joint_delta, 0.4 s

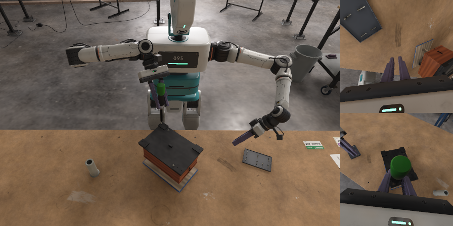R joints 112 45 -79 138 -99 82 -108, 405 -77 1104, 59 28 -75, 42 -91 0, 30. L joints 85 73 -99 92 -55 67 55, 444 302 876, 1 -59 -81, 73 -55 41, 15. Torso joints 345. Base. Camera 1087 -64 1767, -69 2 -72, 1 100 2

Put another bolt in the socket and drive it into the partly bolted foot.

R498501499503497499502471 L531490466487402510823496 T503 B500500500
